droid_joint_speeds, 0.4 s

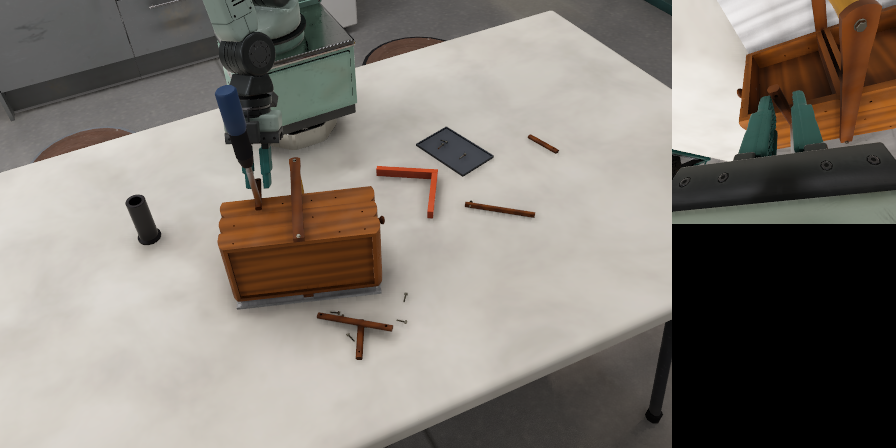R joints 44 30 24 142 42 -19 -43, 357 -182 172, 36 -18 -91, 44 90 -1, 20. Camera 1240 -337 920, -67 22 -70, 39 92 -8

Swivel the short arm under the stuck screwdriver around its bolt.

[0.00, 0.00, 0.00, 0.00, 0.00, 0.00, 0.00, 0.79]
